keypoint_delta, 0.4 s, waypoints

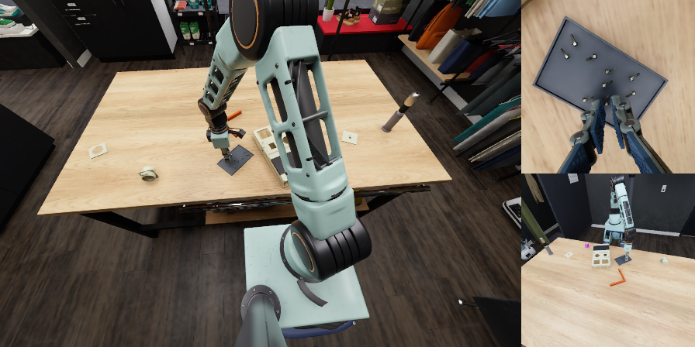R -149 642 456, 0 100 0, 11 0 -99, 12. Base. Camera 1428, 0 87 50, 100 0 0

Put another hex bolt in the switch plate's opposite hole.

R500504500500501500500501500
